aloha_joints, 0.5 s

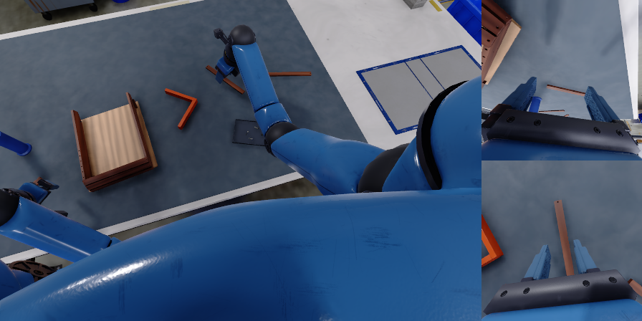R joints -4 32 75 11 -86 153, 696 -129 37, 34 21 -92, 53 -85 0, 46. L joints 45 -3 129 0 -97 0, 369 504 73, 35 36 -86, -71 71 0, 94. Torso joints 565. Base. Camera 85 -16 705, 35 -10 -93, -28 -96 0
[0.781, -0.044, 2.259, -0.003, -1.693, 0.000, 1.00, -0.070, 0.566, 1.307, 0.193, -1.497, 2.677, 0.49, 0.565, 0.000, 0.000, 0.000]

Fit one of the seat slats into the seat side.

[0.781, -0.044, 2.259, -0.002, -1.693, 0.000, 1.00, -0.062, 0.582, 1.233, 0.197, -1.442, 2.658, 0.34, 0.565, 0.000, 0.000, 0.000]
